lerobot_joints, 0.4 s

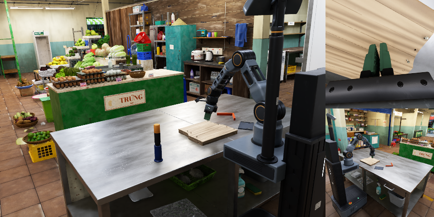R joints 6 32 106 18 33 123, 543 -23 856, 20 14 -97, 59 -80 0, 6. Torso joints 455. Base. Camera -700 1111 1415, 81 -51 -28, -54 -84 -4
{"j1.pos": 6.5, "j2.pos": 32.2, "j3.pos": 106.0, "j4.pos": 17.9, "j5.pos": 32.6, "j6.pos": 123.1, "grip.pos": 6, "t1.pos": 455.0, "forward.pos": 0.0, "left.pos": 0.0, "turn_left.pos": 0.0}

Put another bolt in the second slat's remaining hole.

{"j1.pos": -7.3, "j2.pos": 41.4, "j3.pos": 87.9, "j4.pos": 0.6, "j5.pos": 50.6, "j6.pos": 151.1, "grip.pos": 0, "t1.pos": 455.0, "forward.pos": 0.0, "left.pos": 0.0, "turn_left.pos": 0.0}
